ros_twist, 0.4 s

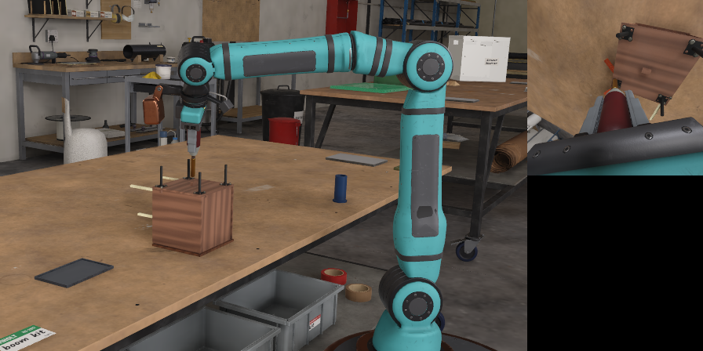R 568 269 256, 26 -31 -91, -41 82 -40, 34. Base. Camera -509 1653 555, 52 -83 -21, -84 -54 3

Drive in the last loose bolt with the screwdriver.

twist: {linear: {x: 0.008, y: -0.010, z: 0.001}, angular: {x: 0.02, y: 0.15, z: 0.25}}
gripper: {position: 0.000}
cmd_vel: {linear: {x: 0.000, y: 0.000}, angular: {z: 0.000}}
